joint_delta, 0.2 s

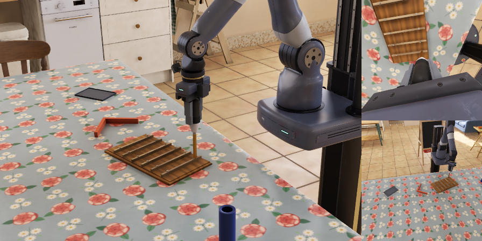R joints 2 30 104 0 47 62, 437 -12 151, 1 0 -100, -90 -45 0, 36. Torso joints 499. Base. Camera 1099 1287 773, -39 -83 -40, -90 44 -3

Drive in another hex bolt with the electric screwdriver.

R499513507499480502464 T499 B500500500
